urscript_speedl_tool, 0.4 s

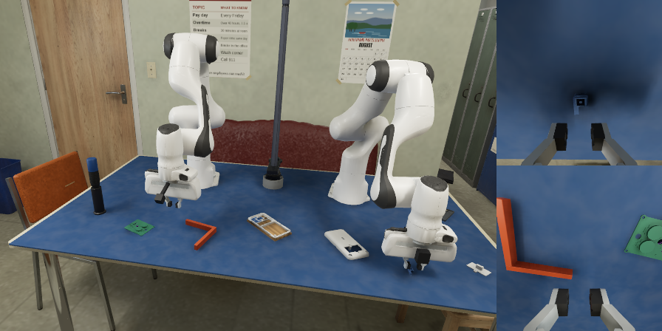R -255 562 1052, 0 100 1, -97 0 24, 21. L 528 644 837, 0 100 0, 99 0 -16, 24. Camera 681, 1 36 93, 100 -2 0

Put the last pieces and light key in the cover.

speedl(in_tool([0.000, 0.000, 0.000, 0.00, 0.00, 0.00]), a=5) # right
rq_move(189) # right
speedl(in_tool([0.034, 0.003, 0.040, 0.00, 0.00, -0.08]), a=5) # left
rq_move(180) # left
